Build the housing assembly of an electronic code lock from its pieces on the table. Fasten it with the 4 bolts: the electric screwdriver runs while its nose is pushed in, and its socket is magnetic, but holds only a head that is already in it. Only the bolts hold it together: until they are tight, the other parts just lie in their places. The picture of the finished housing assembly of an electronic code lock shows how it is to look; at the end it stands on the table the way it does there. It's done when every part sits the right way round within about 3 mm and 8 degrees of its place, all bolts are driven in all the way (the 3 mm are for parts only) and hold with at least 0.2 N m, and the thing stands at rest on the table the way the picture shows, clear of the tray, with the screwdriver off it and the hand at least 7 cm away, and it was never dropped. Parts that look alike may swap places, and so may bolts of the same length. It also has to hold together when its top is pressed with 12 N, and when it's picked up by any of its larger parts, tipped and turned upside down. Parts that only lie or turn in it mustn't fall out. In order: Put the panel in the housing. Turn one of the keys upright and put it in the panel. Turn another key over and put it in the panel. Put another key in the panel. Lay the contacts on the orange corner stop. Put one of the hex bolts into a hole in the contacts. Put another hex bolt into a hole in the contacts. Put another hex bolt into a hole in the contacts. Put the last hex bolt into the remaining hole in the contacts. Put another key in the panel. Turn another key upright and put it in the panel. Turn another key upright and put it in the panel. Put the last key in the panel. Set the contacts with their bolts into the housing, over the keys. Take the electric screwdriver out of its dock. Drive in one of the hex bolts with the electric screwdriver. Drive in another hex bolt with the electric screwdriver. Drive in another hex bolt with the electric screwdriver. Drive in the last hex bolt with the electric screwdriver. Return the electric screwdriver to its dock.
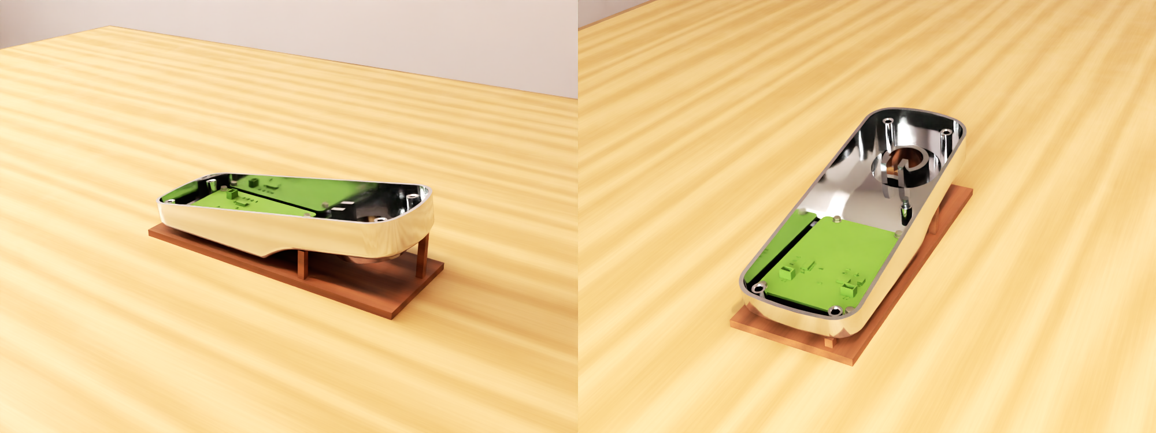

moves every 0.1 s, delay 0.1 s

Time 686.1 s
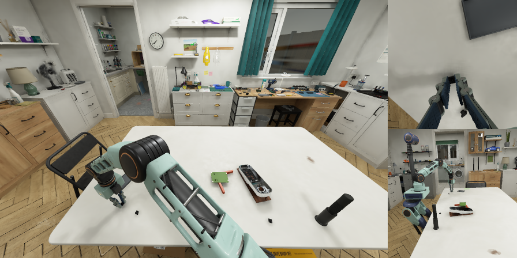C533 R400673338501600500543499590015e466557304 E501533

R521474505500509500500
R531473507499513500500
R538477508499515500500
R544482509499516500500
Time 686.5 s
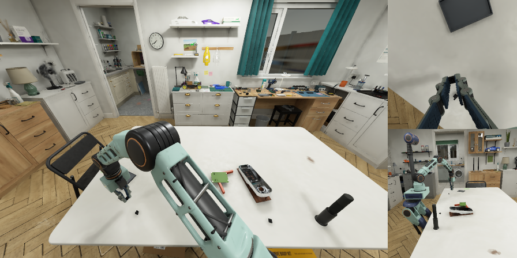C533 R411662340500600501556499583015e473547303 E501533

R547488510499517499500
R549493511500518499500
R547496510500518499500
R546498509500518499500
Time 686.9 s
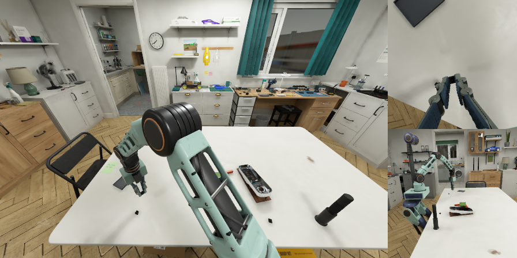C533 R431657344500600500575500566015e485535302 E501533

R546499510499518499500
R548500511499518500500
R549501511500518500500
R550501511500518499500
